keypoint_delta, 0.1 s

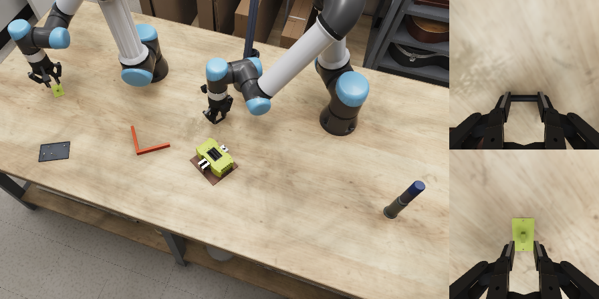R -741 1162 1019, -1 100 0, -89 -1 -47, 30. L -37 1192 854, 0 100 0, 78 0 62, 42. Camera 1221, -1 86 51, 100 1 0

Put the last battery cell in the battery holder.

L500494500496500496505500504
